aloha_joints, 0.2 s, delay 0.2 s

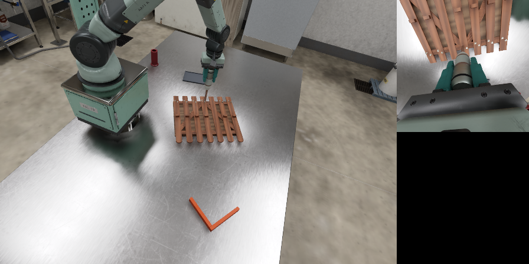R joints -20 41 31 111 -34 36 -45, 326 285 171, 0 1 -100, -89 -46 0, 33. Camera 527 -560 773, -16 64 -75, 92 37 12
[-0.346, 0.718, 0.544, 1.944, -0.591, 0.637, -0.784, 0.36]

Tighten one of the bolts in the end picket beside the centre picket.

[-0.365, 0.744, 0.520, 1.948, -0.613, 0.604, -0.766, 0.25]
